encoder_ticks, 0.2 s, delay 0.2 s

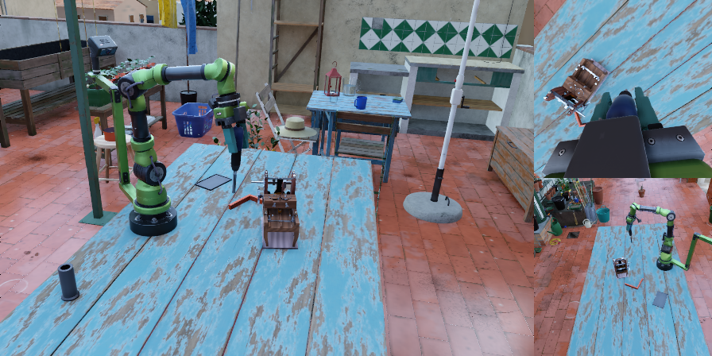R joints -12 -11 -64 87 -44 100 -10, 157 -335 384, 11 -24 -96, -96 -28 -3, 39. Camera -461 -1364 811, 53 75 -40, 83 -56 4
1916,1923,1316,3032,1543,3185,1929,39

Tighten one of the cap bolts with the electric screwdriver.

1840,1920,1413,3045,1549,3149,1959,0
